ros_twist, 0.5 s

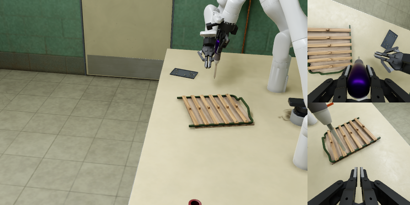R 445 -301 134, 3 70 -71, 97 -21 -16, 6. L 409 -167 282, 19 -14 -97, 22 -96 19, 36. Camera 543 1535 884, 9 -87 -48, -99 -12 3

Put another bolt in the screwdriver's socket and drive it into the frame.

right_twist: {linear: {x: 0.018, y: -0.024, z: -0.010}, angular: {x: -0.10, y: 0.44, z: -0.55}}
right_gripper: {position: 0.008}
left_twist: {linear: {x: -0.054, y: -0.006, z: -0.095}, angular: {x: 0.34, y: -0.01, z: 0.00}}
left_gripper: {position: 0.000}
